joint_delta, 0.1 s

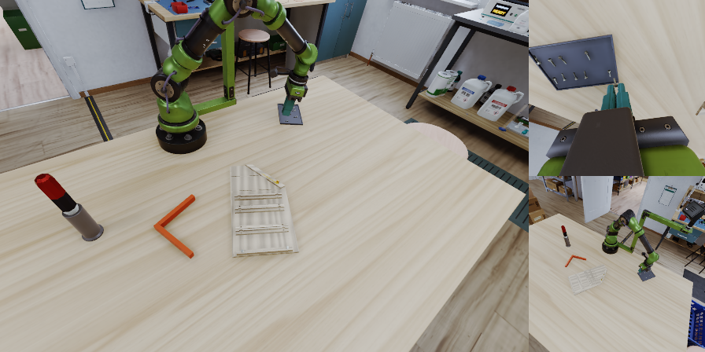R joints -46 37 34 100 -39 69 10, 119 383 60, -8 -14 -99, 86 -52 0, 6. Camera 703 -203 584, -50 44 -74, 59 80 8

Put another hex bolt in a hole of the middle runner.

R544512491456457623316494
